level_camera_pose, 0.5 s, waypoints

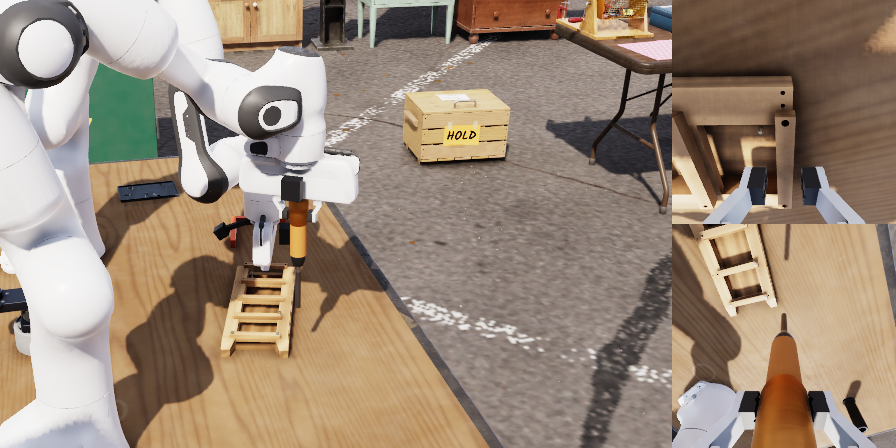R -49 644 1384, 0 100 1, 97 0 -22, 34. L -129 897 1686, 1 100 0, 1 0 100, 24. Camera 940, 1 43 90, 100 -2 0
R488661596500600501597500478034 L468724672501600500501500600024

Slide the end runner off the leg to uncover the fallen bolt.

R488661596500600501597500478000 L468725672501600500501500600000
